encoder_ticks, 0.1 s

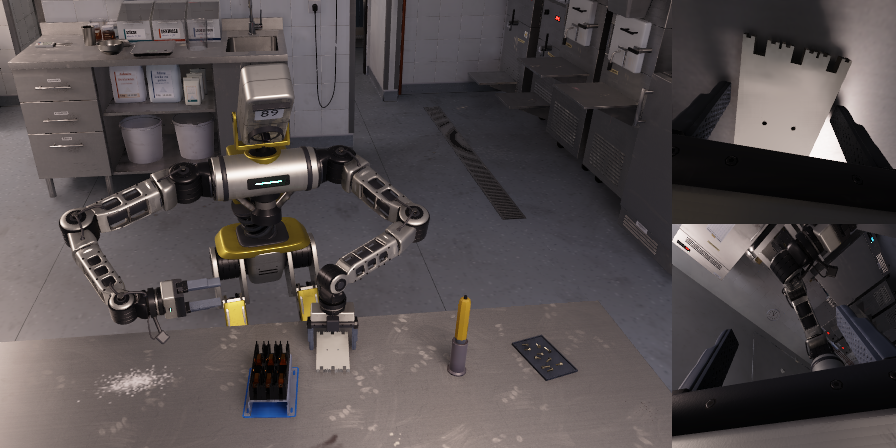R joints 70 70 -86 94 -2 67 13, 423 -194 993, 0 100 0, -50 0 -87, 99. L joints 74 29 -94 96 -105 80 -126, 426 92 772, -1 0 -100, 26 96 0, 100. Torso joints 359. Base. Camera 1674 -261 1864, -84 24 -49, 28 96 0
2839,2850,1066,3112,2030,2810,2201,99,2885,2379,983,3144,848,2964,610,100,359,0,0,2048

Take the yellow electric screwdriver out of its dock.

2848,2855,1070,3120,2029,2808,2215,99,2892,2381,987,3151,855,2972,612,100,359,0,0,2048
